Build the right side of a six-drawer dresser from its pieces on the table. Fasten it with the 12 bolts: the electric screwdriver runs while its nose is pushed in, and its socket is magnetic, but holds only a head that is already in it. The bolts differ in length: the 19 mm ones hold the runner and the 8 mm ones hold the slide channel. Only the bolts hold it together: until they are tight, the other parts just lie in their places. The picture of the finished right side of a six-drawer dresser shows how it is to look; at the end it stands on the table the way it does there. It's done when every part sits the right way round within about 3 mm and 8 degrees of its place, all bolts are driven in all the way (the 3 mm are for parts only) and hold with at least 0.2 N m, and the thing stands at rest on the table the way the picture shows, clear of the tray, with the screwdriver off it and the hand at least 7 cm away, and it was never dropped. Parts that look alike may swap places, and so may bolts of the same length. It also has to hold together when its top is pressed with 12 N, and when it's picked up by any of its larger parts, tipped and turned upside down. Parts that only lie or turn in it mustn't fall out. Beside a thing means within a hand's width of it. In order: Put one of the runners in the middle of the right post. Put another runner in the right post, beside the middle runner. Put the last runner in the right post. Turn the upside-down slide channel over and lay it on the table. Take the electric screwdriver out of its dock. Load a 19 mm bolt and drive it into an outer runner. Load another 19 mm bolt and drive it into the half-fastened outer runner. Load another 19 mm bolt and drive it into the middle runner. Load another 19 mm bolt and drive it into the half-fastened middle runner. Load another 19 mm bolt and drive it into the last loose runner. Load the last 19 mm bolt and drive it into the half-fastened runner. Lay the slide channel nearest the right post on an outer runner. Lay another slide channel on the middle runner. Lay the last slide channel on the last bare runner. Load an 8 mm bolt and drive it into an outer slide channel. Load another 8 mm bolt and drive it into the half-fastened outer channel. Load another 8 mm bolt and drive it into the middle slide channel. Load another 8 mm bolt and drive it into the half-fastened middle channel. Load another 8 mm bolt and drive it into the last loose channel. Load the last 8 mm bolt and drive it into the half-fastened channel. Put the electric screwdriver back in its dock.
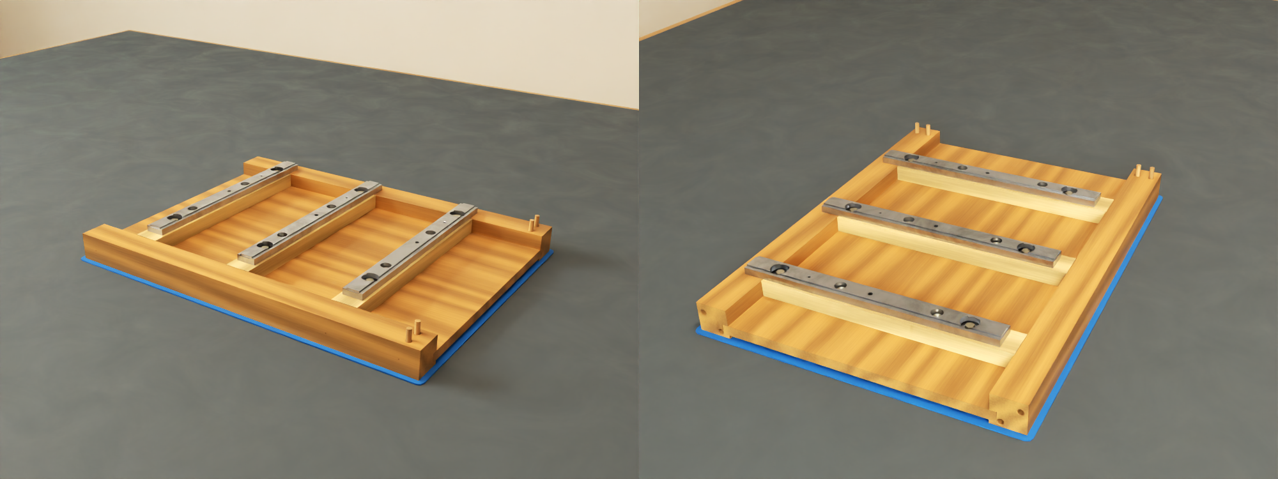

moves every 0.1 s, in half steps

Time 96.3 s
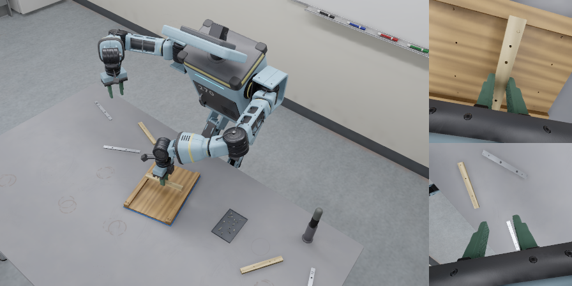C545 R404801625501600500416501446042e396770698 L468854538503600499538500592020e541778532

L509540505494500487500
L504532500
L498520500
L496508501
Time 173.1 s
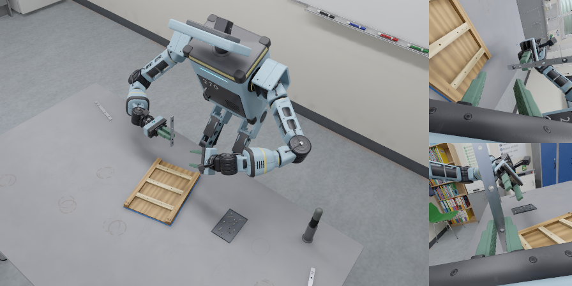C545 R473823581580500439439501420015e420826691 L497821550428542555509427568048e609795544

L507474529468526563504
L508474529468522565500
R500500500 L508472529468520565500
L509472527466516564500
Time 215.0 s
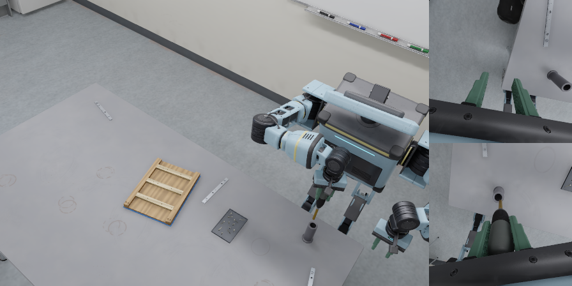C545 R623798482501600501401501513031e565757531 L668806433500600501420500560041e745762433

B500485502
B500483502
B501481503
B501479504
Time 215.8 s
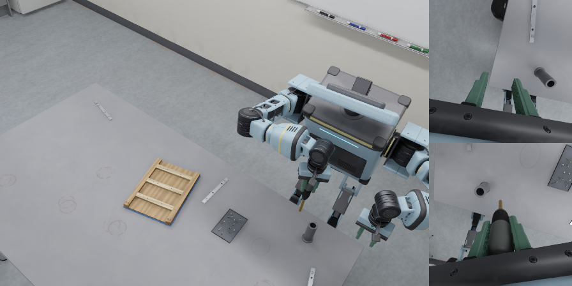C545 R610798492501600501401501511031e551757540 L656806443500600501419500559041e732762445

B501469505
B501468505
B500467505
B500466505
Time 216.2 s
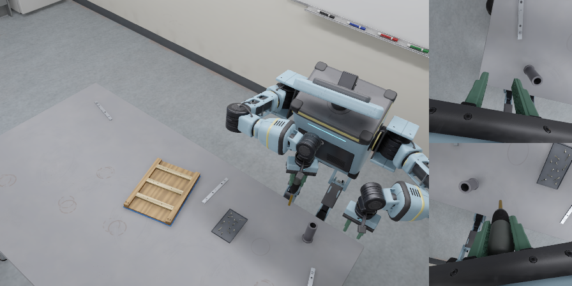C545 R600798499501600501400501509031e540757546 L646806451500600501418500558041e723762454

R500498500 B501464506
B501463506
B500462506
B500462505
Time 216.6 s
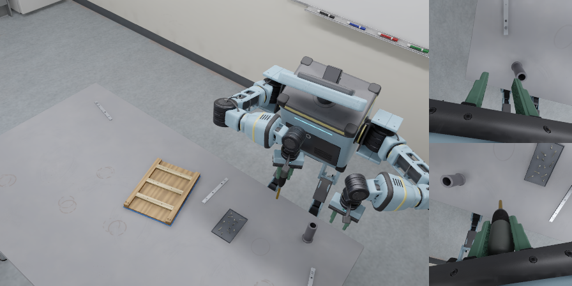C545 R587798507501600501400501508031e527757553 L635806460500600501417500556041e712762464

B501462506
B501461506
B501460506
B501460506
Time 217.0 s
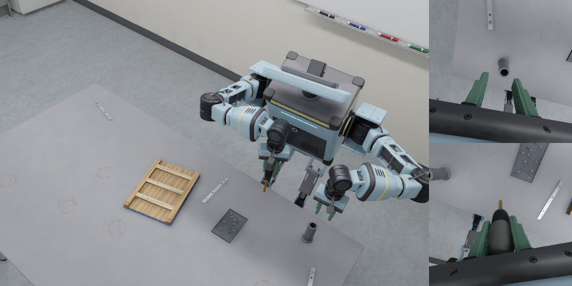C545 R574798516501600501400501506031e513757561 L623806469500600501416500555041e699762475

B501461506
B500461506
B500461506
B501462506
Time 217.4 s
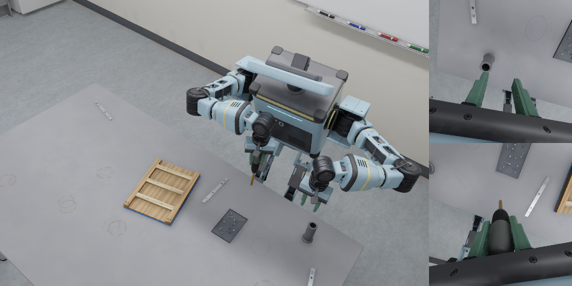C545 R561798524501600501400501504031e499757568 L611806479500600501415500553041e687762486

B501463506
B501463506
B500464506
B500465505
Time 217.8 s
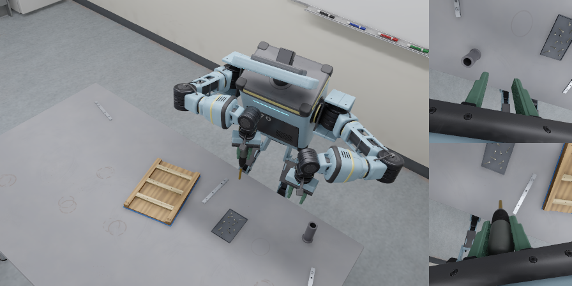C545 R549798531501600501400501502031e486757574 L599806487500600501414500551041e675762495

B501466505
B501468505
B500470505
B500471504
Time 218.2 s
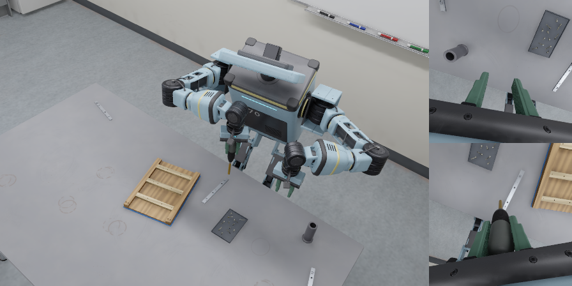C545 R537798538501600501400501501031e474757579 L588806494500600501413500550041e664762504

B501473504
B501474504
B500476504
B500479503
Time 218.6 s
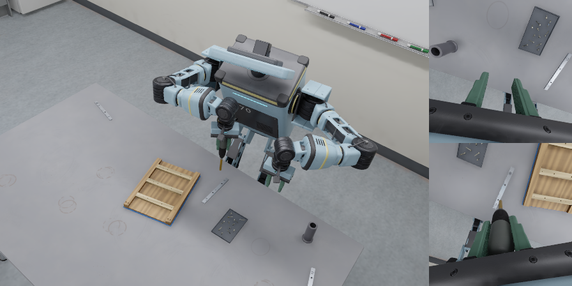C545 R529798542501600501400501500031e465757584 L581806499500600501413500549041e656762510

B500481503
B500483503
B500485502
B501487502
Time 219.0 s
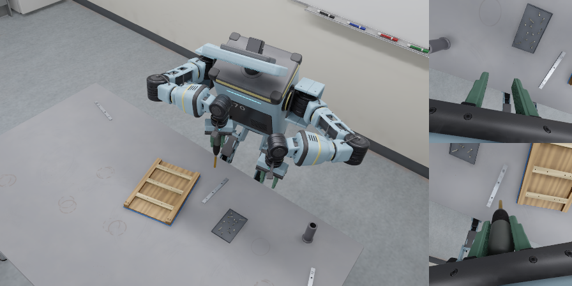C545 R522798546501600501400501499031e458757587 L574806504500600501412500548041e650762515

B501489502
B500492501
B500495501
B500497501
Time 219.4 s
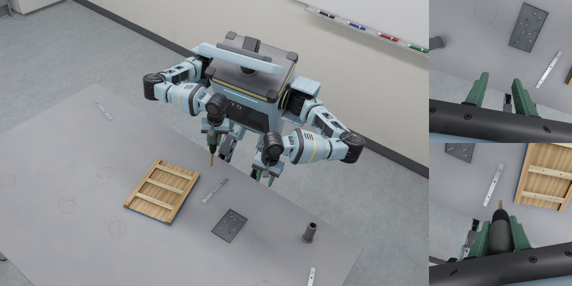C545 R519798548501600501400501498031e455757588 L571806505500600501412500548041e647762517

hold
hold
hold
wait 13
R496498500500502498500 L498502500500504500503
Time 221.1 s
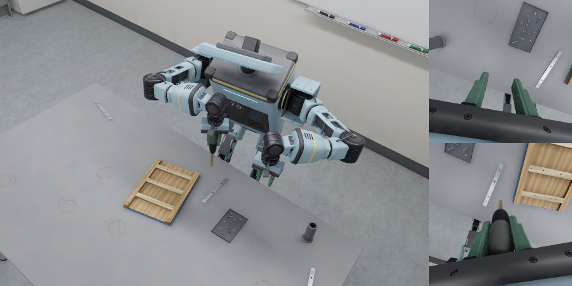C545 R519798548501600501400501498031e455757588 L571806506500600501412500548041e647762517

R484498500497506494500 L493510495500514500500
R464500502492514485500 L485520488500530500490
R437504502489524474500 L474534481500554500500
R415508502486532464500 L465546474500574500494
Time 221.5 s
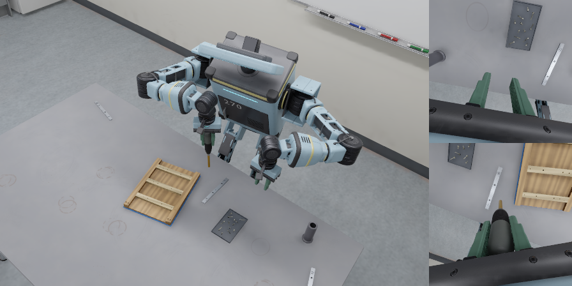C545 R512799548512599495401512509031e445761596 L568810503500600501426499568033e644764515

R405510500487536458500 L461552471500584500500
R405514500489536456500 L461554469498586502495e463518487
R413518499491534457500 L463556469498588502500
R424518499493530461500 L463554469500590500495
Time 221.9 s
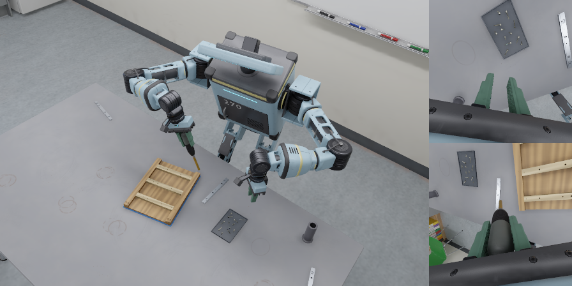C545 R491802548540589479416545532031e428774620 L560823496500600500483500599024e635769512

R444512499495520471500 L461554469500590500500
R466508500498512482500 L461554469498588502496
L463554469500584502500
R498500500 L469550472500576500500e458516495
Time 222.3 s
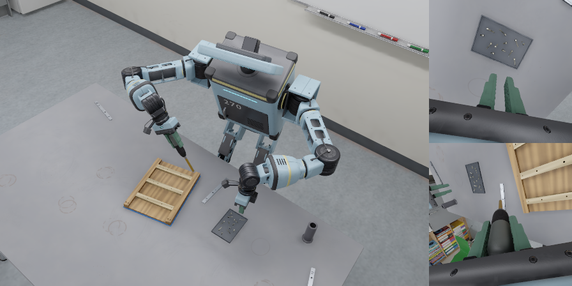C545 R483804548551582473428558539031e424779630 L551835489500600501548499588015e625775510

R500500500500500500500 L476536481498558500500
L483522488498538502500
L493510495500518502500
R502498500 L498502498500506500503
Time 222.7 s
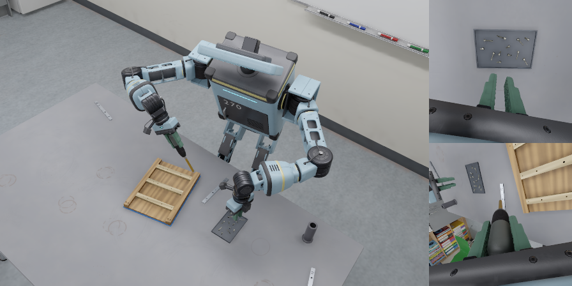C545 R483804548550582473428557539031e424780630 L547840486500600500573500569015e620777510

hold
L500500500500498500495
hold
hold
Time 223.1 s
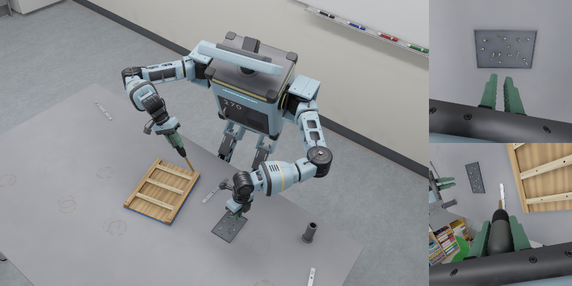C545 R483804548550582473428557539031e424780630 L547840486500600500573500569013e620777510

hold
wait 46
R500498502 L498500500500496500500
R500498504 L496504501500486500500
R498498504 L492510503500470500500
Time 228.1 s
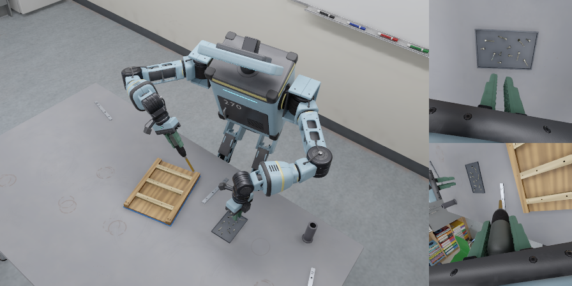C545 R483804548550582473428557539031e424779631 L547841486500600500571500571013e620777510

R497500506 L484518502500448500500
L479524504500432500500
L477528505500422500500
L475528503498418500500
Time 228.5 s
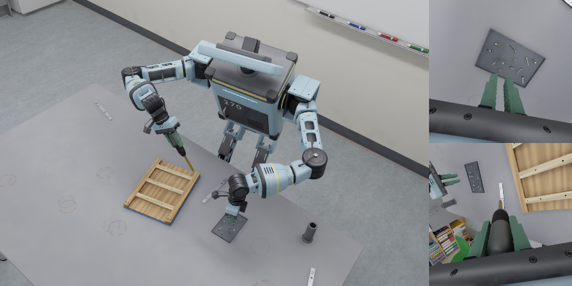C545 R482804549550582473428557539031e424780631 L543846487500600500527500596013e615780510

L475528505498418500500
L477528505500418500500
L475526505500418500500e473512505
L477526503500420500500
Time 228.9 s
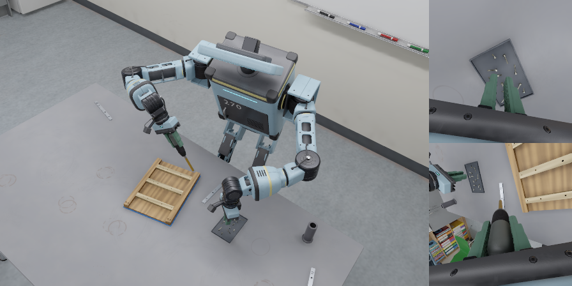C545 R482804549550582473428557539031e424779631 L537852488500600500465500594013e609784511

L479526504500424500500
L481524506500434500500
L486514502498452502500
L492508501498472502500
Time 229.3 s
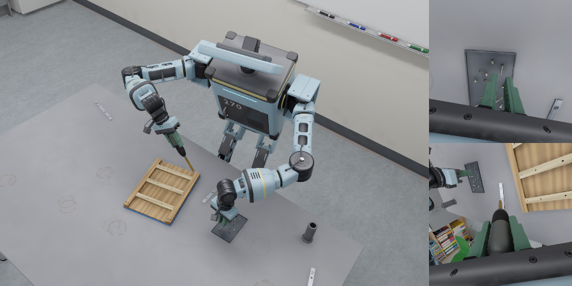C545 R482804549550582473428557539031e424779632 L533857489500600500425500566013e605787512

L498504502500488500500
hold
hold
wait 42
L500502500
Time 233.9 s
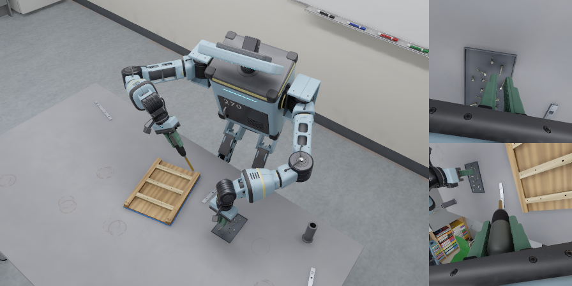C545 R482804549550582473428557539031e424779632 L533857489500600500422500562013e605787512

L500506500
L500510500
L500510500
L500510500
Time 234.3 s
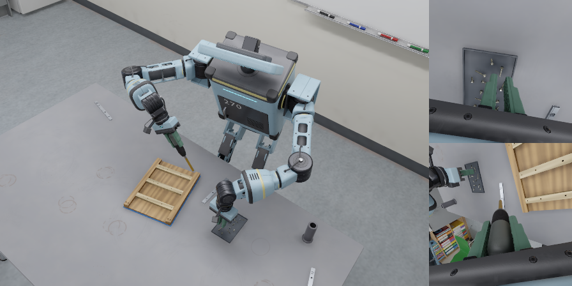C545 R482804549550582473428557539031e424779632 L533859489500600500422500562013e604788512

L500512500
L500512500
L500510500
L500510500
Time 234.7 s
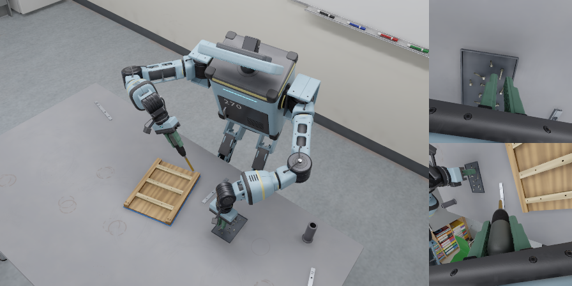C545 R482804549550582473428557539031e424779632 L533861489500600500422500562013e604789513

L500512500
L500512500
hold
L500502500
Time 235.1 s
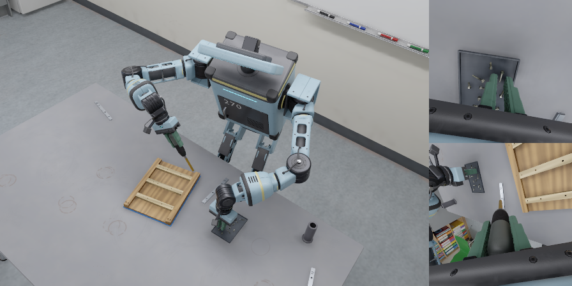C545 R482804549550582473428557539031e424779632 L533864489500600500422500562013e604790513

L500502500
L500504500
hold
L500502500
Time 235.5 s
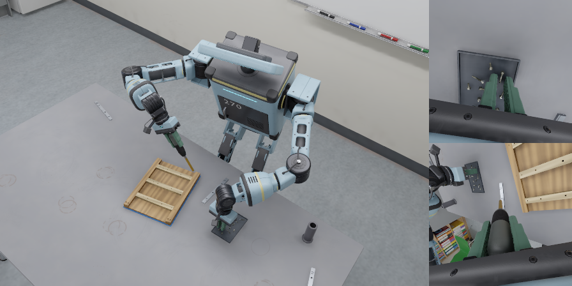C545 R482804549550582473428557539031e424779632 L533864489500600500422500562013e604791513

L500502500
L500504500
L500508500
L500510500
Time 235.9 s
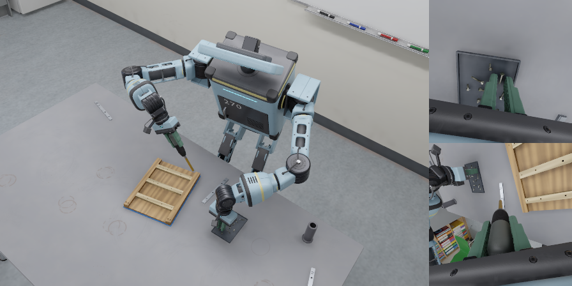C545 R482804549550582473428557539031e424779632 L533865489500600500422500562013e603791513

L500510500
L500500500
hold
hold
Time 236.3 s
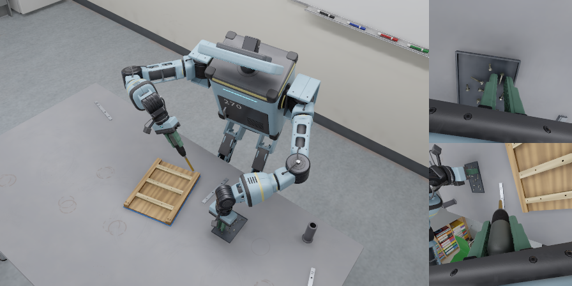C545 R482804549550582473428557539031e424779632 L533865489500600500422500562013e603791513

hold
hold
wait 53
L500500500500500500487
hold
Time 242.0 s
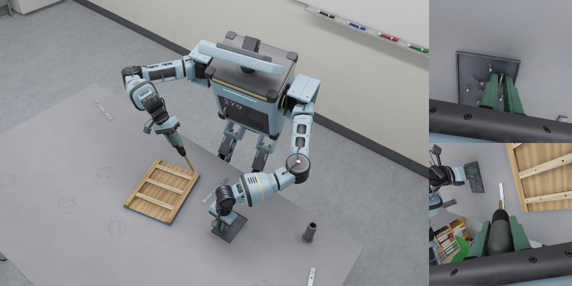C545 R482804549550582473428557539031e424779632 L533865489500600500422500562004e603791513

hold
hold
hold
L502492500
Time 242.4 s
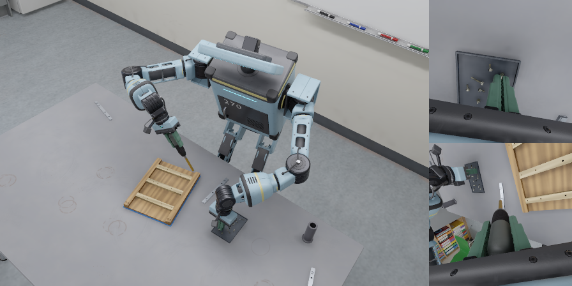C545 R482804549550582473428557539031e424779632 L533865489500600500422500562002e603791513

L502482500
L498468504502502502500
L495456509501508504500
L489458523505520511500
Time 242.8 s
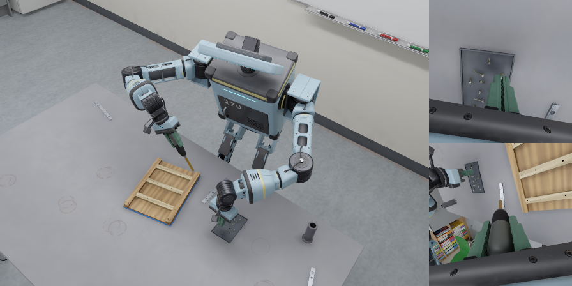C545 R482804549550582473428557539031e424779632 L532857490497600501425497566002e605788512

L479468540510534519500
L469478555509546527500
L464482564508554533500
L461484568506556537500
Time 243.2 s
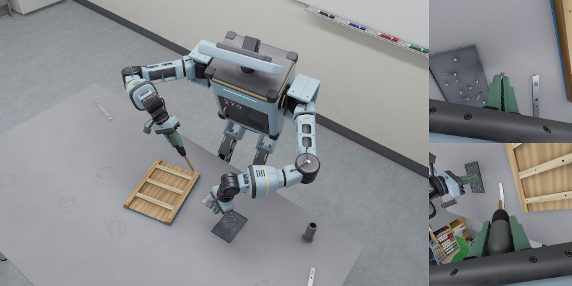C545 R482804549550582473428557539031e424779632 L525853503478597512456480588002e611789512

L463484568503556539500
L463484568499556542500
L463484570497554544500
R502502498 L463484570492552545500
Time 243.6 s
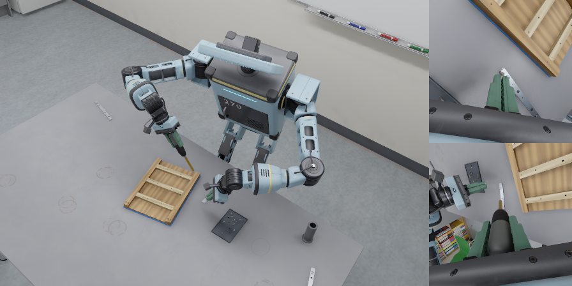C545 R482804549550582473428557539031e424779632 L517849518456586524504475597002e617795513

R506508497 L461482568490550547500
R511514493 L462482564488546547500
R515518492 L466484560486540545500
R515518492 L474486549487530537500e507522509
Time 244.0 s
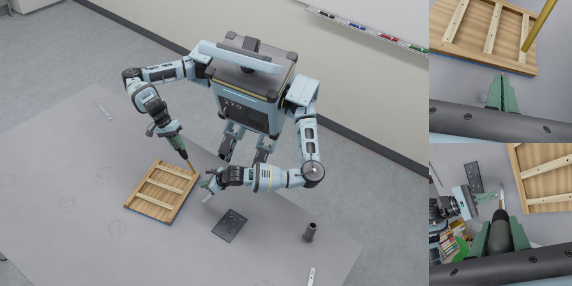C545 R485808547550582473428557539031e425781630 L509845532438571534541492591002e620802516

R511514493 L482490534491520527500
R506508497 L490494517494512515500
L497498506
hold
hold
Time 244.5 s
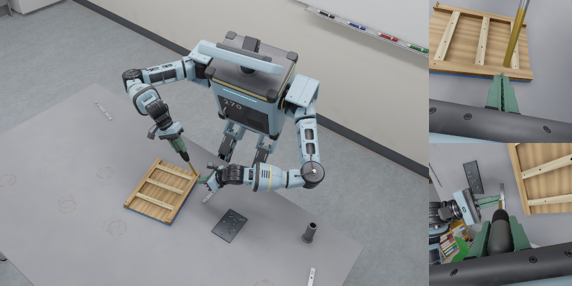C545 R486810546550582473428557539031e425782629 L507844535434566536548500588002e620804517

hold
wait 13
R502504498
R507512493
R507512493
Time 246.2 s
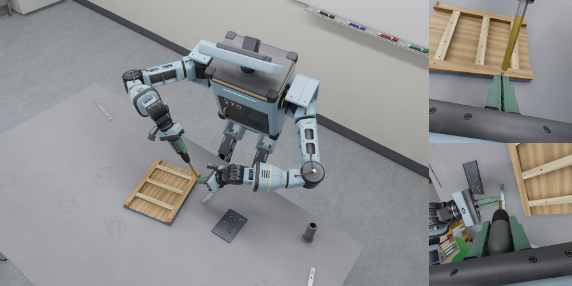C545 R487811546551582473428557539031e425782628 L507844535434566536548500588002e620804517

R502506496
R502502500
R502500500
R502500500
hold
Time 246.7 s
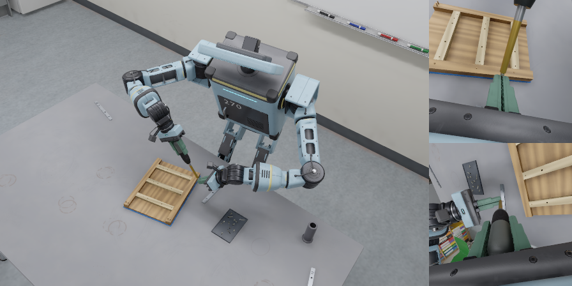C545 R488812545550582473428557539031e426783627 L507844535434566536548500588002e620804517

R502500500
R502502500
R500502498498496500500
R500500498494490501500
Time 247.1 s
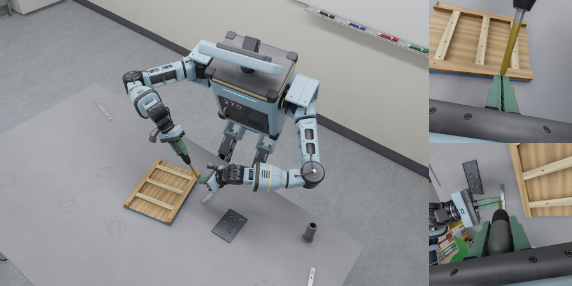C545 R488813545551582473427558537031e426783627 L507844535434566536548500588002e620804517

R500498498489482507500
R502498498483476508500
R504498500481470510500
R504498502476466511500
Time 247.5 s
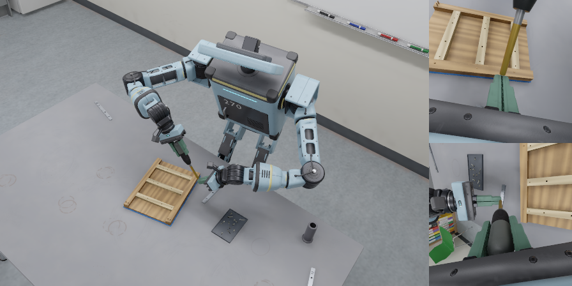C545 R488813545550582473418555514031e426784627 L507844535434566536548500588001e620804517

R501500504474462511500
R498500504474458511500
R498500502474454513500
R496500500472452515500
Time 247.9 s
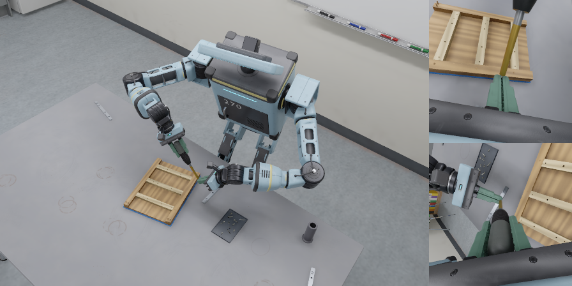C545 R488813545551581472414547481031e426785627 L507844535434566536548500588001e620804517

R498500498470450516500
R500498496470448518500e501496494
R502496496470448518500
R502496498468450518500 L500498500
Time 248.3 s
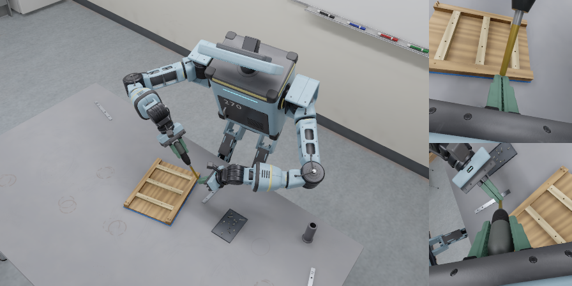C545 R488813545551582473425527440031e427786626 L507844535434566536548500588001e620804517

R502498500466448516500
R502500502466446516500
R502500502466444518500
R502500502466444518500
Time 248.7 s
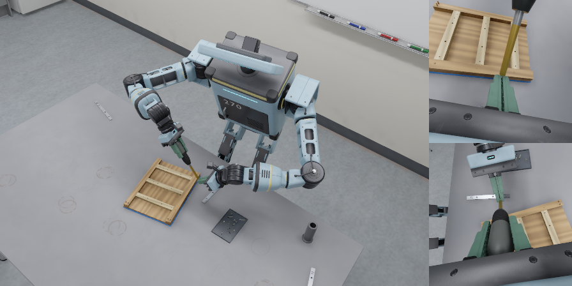C545 R488813545551582473460495409031e427787626 L507844535434566536548500588001e620804517

R500500500466444518500
R500500500466444518500
R500500500474460513500
R502498500489482505500
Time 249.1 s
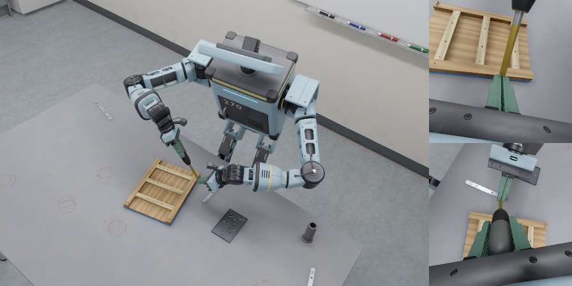C545 R488813545551582473494472404031e427789626 L507844535434566536548500588002e620804517

hold
hold
hold
R500500500
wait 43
L500500500500500500514
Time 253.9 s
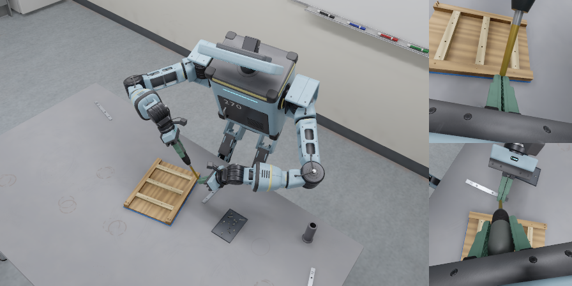C545 R488813545551582473494472404031e427789626 L507844535434566536548500588002e620804517

L500500500500500500509
hold
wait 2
R498494502 L502504500
R494488503 L502506498
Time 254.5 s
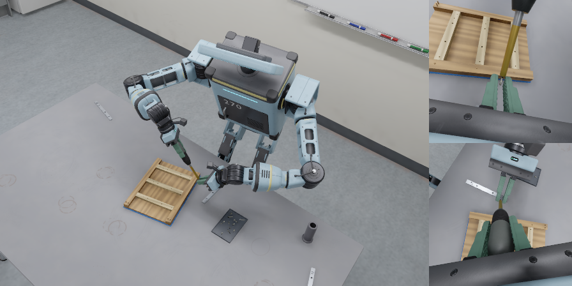C545 R488813545551582473494472404031e427789626 L507844535434566536548500588011e620804517

R489482507502504500500 L507508495
R485480510506510501500 L515510490496500498500
R480482514516524500500 L529514477491502489500
R478490517528538499500e493472507 L543518463484506480500
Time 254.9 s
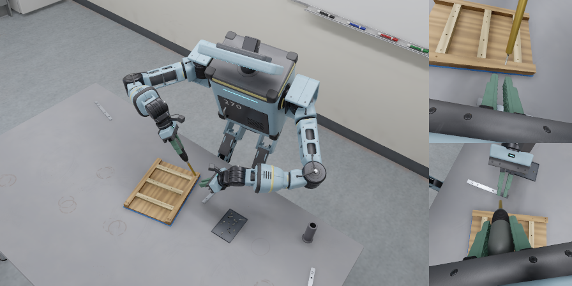C545 R485809547548583474485478404031e426786628 L511847532437570534549501587011e622804517

R477498521536552500500 L559522449477508473500
R475502523540564501500 L572524438474510467503
R475504523540570503500 L579524433472510462500
R475504521538572505500 L579522431472510462496
